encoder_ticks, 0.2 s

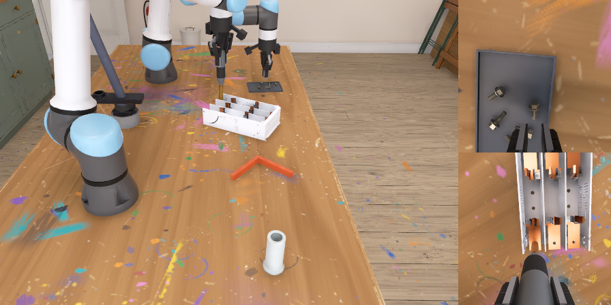R joints 46 12 96 109 89 76, 351 85 977, -1 2 -100, -50 -87 -1, 32. L joints -7 12 123 135 90 3, 536 346 823, 0 0 -100, -17 98 0, 14. Camera 396 -1185 1437, -1 83 -56, 100 1 0
2575,2187,3142,3292,3058,2915,32,1966,2179,3451,3581,3073,2080,14

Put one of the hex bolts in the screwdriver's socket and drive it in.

2574,2189,3152,3303,3055,2915,22,1966,2179,3451,3581,3073,2080,15
